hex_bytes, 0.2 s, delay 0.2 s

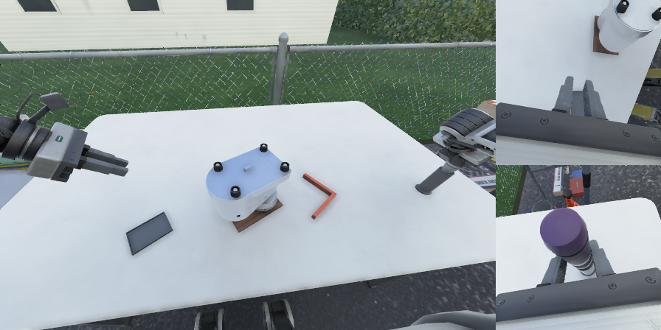R 652 344 370, 73 66 18, 25 -1 -97, 36. L -294 274 266, 58 76 29, 45 0 -89, 18. Base. Head -7 45. Camera 500, 0 71 71, 100 0 0

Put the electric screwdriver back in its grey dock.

7F68018088007EA80073E800800800800800800D73800800800800800
